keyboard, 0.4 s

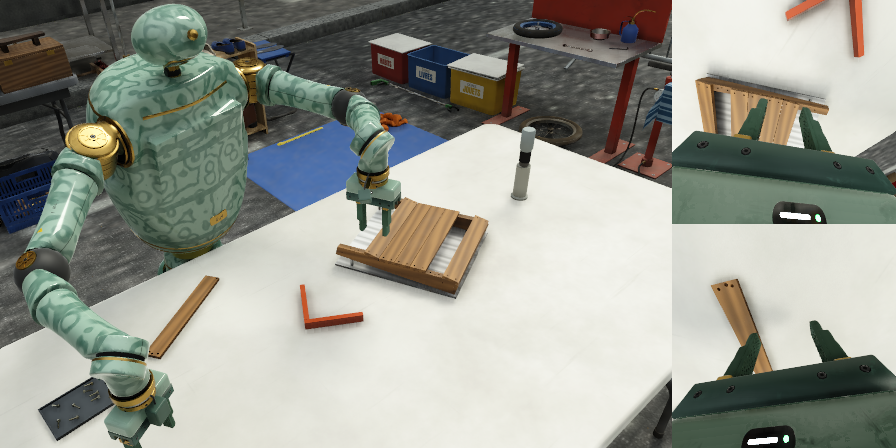R -362 832 576, 0 100 1, 33 -1 94, 70. L 43 724 1027, 0 100 -1, -89 0 47, 46. Base. Camera 893, -3 57 82, 100 6 0

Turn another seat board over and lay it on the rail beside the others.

B -17 -60 -0.2
